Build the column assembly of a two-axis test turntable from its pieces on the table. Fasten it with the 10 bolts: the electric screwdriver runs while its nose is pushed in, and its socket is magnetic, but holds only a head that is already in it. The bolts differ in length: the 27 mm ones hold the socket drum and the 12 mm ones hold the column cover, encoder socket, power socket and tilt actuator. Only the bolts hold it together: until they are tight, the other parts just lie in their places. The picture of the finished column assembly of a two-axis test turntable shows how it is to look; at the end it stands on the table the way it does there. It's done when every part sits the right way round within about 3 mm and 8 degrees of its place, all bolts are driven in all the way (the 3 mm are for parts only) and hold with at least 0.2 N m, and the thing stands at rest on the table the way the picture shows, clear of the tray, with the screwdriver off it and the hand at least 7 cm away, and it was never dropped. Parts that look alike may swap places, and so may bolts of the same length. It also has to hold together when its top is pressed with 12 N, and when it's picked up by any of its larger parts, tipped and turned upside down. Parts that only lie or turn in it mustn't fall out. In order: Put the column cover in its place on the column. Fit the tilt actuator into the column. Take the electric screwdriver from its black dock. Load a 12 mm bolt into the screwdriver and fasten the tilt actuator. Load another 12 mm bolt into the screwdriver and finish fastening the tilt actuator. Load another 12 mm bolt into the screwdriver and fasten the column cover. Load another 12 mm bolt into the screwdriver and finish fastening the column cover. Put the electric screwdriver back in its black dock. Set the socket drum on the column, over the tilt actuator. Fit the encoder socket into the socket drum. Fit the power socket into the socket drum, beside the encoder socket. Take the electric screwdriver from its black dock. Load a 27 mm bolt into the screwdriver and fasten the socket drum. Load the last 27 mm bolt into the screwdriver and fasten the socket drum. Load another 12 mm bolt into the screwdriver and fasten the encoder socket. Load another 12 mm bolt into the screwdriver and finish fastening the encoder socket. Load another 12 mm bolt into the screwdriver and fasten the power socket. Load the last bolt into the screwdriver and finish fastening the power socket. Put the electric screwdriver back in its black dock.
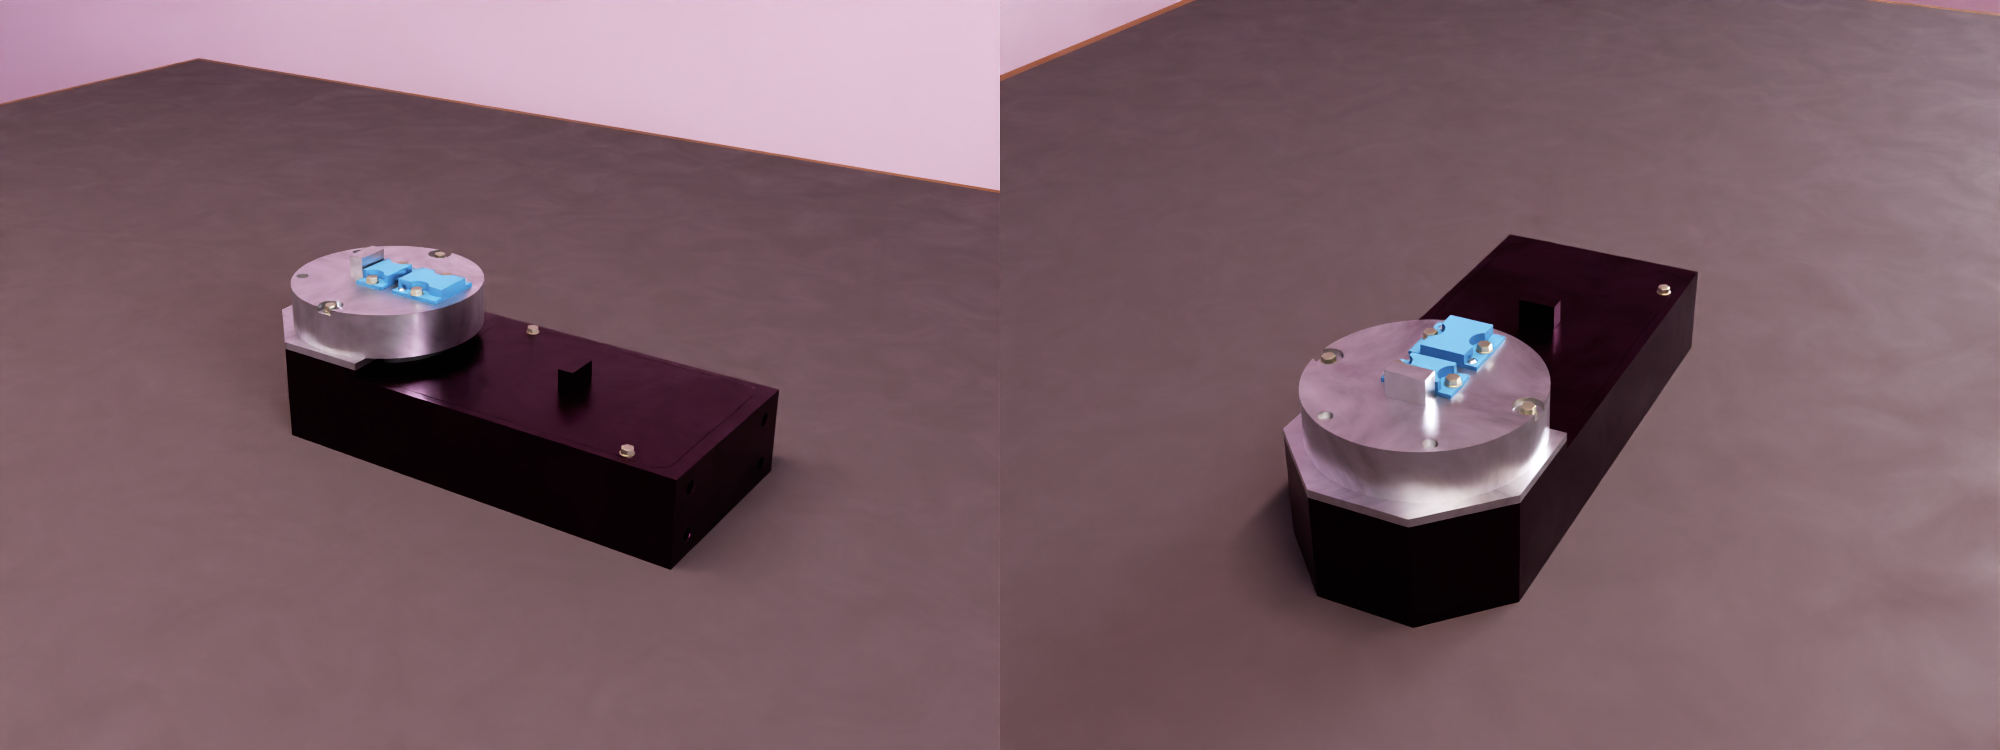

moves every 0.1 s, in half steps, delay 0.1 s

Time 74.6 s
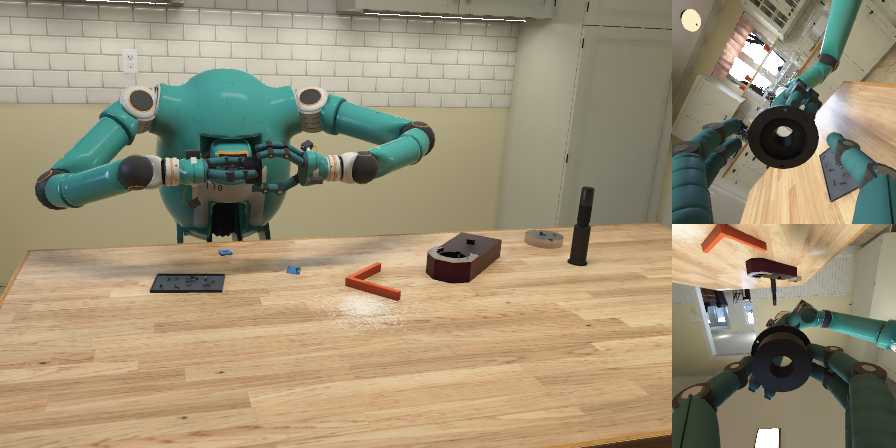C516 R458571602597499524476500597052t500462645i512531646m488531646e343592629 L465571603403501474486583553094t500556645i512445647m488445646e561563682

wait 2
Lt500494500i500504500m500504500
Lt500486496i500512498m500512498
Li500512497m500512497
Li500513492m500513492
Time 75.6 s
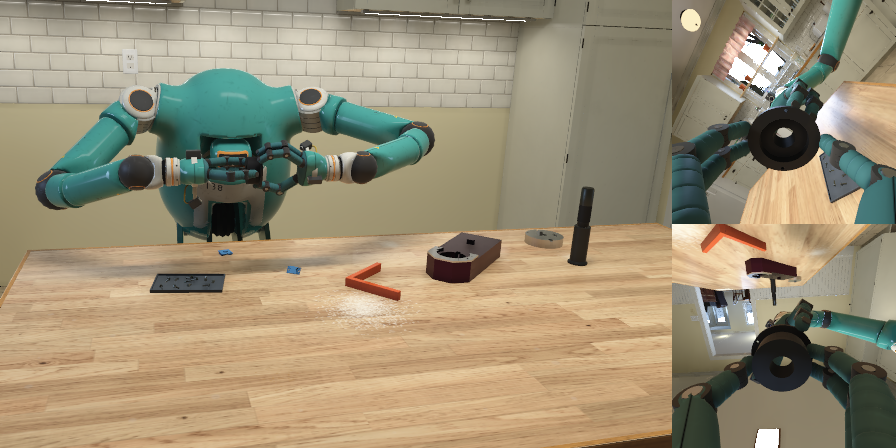C516 R458571602597499525475500597052t500462645i512532647m488531647e343592629 L465571603403501474487583553070t500544640i512457642m488457642e561563681

Lt500485497i500512501m500513501
Li500513499m500514499
hold
hold
Lm500512499
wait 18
Lt500486498
hold
Lm500512498
hold
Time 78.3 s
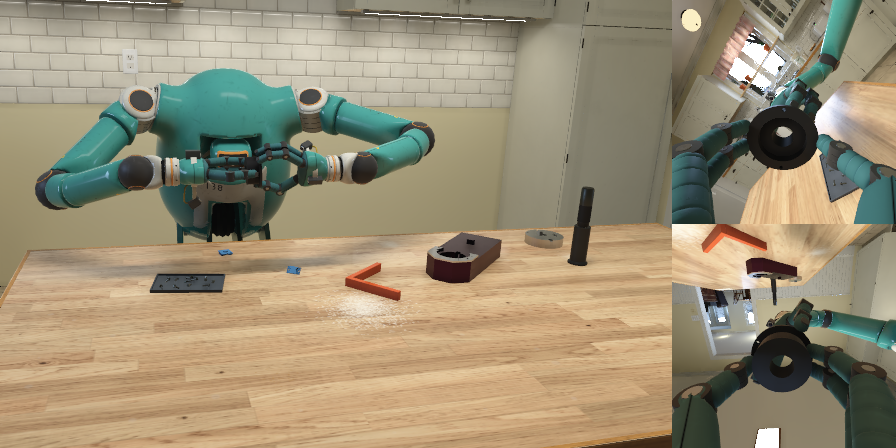C516 R458571602597499524476500597052t500462645i512532647m488531647e343592629 L465571603403501474486583553068t500542640i512457644m488457644e561563682

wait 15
Rt500510499i500492499m500493499
Rt500502500i500499500m500499500
Rt500499500i500501500m500501500
Rt500498500i500502500m500502500
Rt500497500i500504500m500504500
Rt500494500i500509500m500509500
Rt500491500i500511500m500511500 Li500511498
Rt500495500
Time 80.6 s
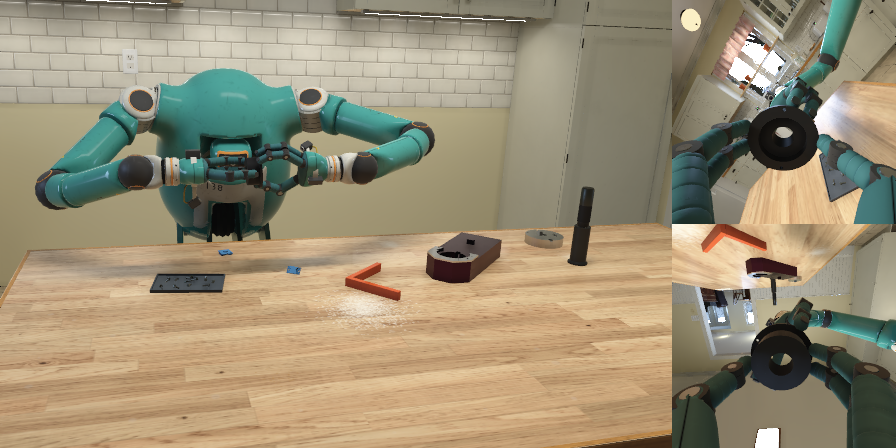C516 R458571602597499524476500597062t500457646i512537647m488536647e343592629 L465571603403501474486583553068t500542640i512458644m488457644e561563682

Rt500499500
hold
R498500500
R488500497t500501500 L504498501
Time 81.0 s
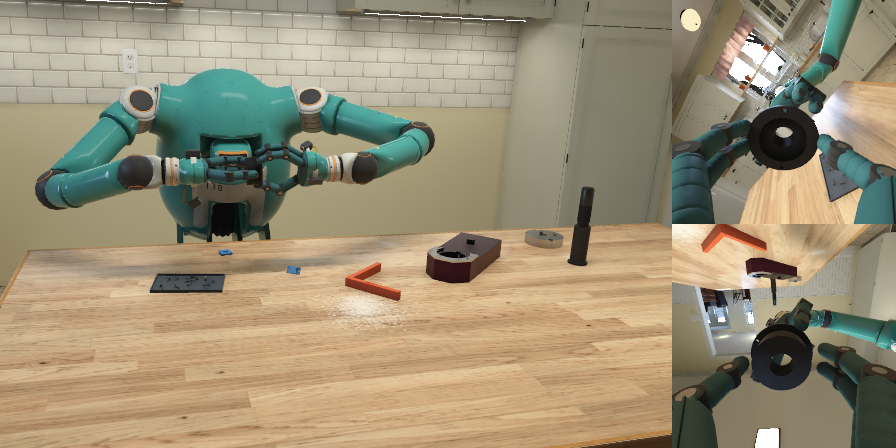C516 R458571602597499524476500597074t500453646i512545647m488544647e343592629 L465571603403501474486583553068t500543640i512458644m488457644e561563682

R475500495e488508508 L508500502
R459500491e486516516 L516502503500500498500
R448502487501500504500 L529502506503500495500
R439502487503500513500 L547504508505500487500
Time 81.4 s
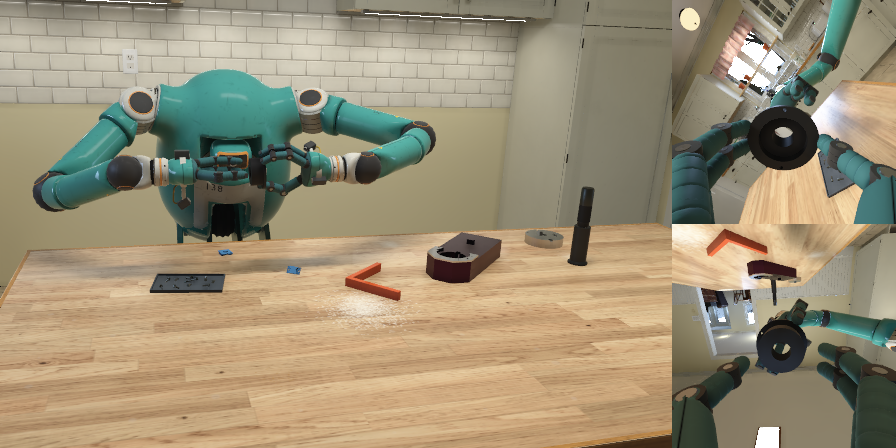C516 R451571600597500524476499597074t500454646i512545647m488544647e340594631 L468571604403502474487583554068t500543640i512458644m488457644e562563683

R435508490509502524500 L567512510507500477500
R432512494514504540500 L583514512511500470500
R429516497517504553500 L594518512513498466500
R427518499518508557500 L599518513514498464500
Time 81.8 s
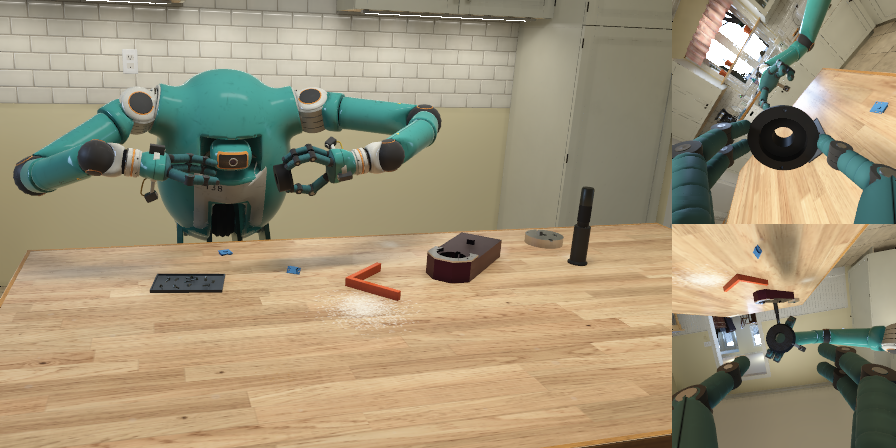C516 R436573598595521523480486597074t500454646i512545647m488544647e329585633 L484575606406522474503581559068t500543640i512458644m488457644e565552689

R429520499518512559500 L598518513514498464500
R429522499516516561500 L597518515512498464500
R427520497514520560500e474408507 L599520515512498464500
R429520499514522560500 L597520515514498464500
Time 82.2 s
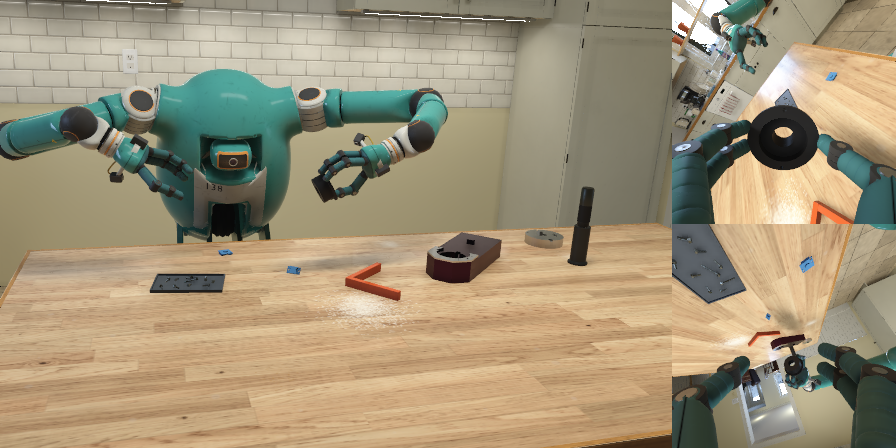C516 R420579598579558519500468595074t500454646i512545647m488544647e319564634 L506580610416549476522571567068t500543640i512458644m488457644e567542696

R429520499512524560500 L598520513514498464500
R431522499508526559500 L595522514512498464500
R431520499504530558500 L595520516512496464500
R430520501502532558500 L595522514512496464500
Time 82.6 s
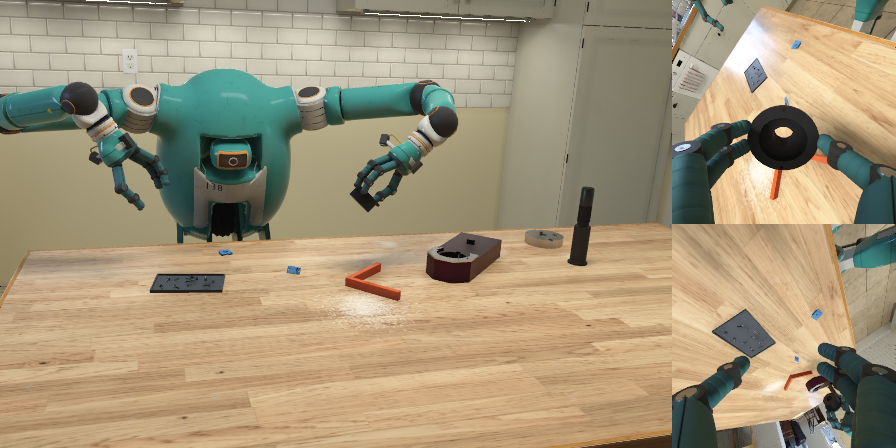C516 R404584598549586512533469589074t500454646i512545647m488544647e316550635 L528585613433572480538556574068t500543640i512458644m488457644e568537699

R431522499500532555500 L595522514512496464500
R435524498497530551500e508478493 L593522514512496464500
R443520500495528544500 L596522512512496464500e495492493
R459514499495520534500e508490493 L596522512512496464500
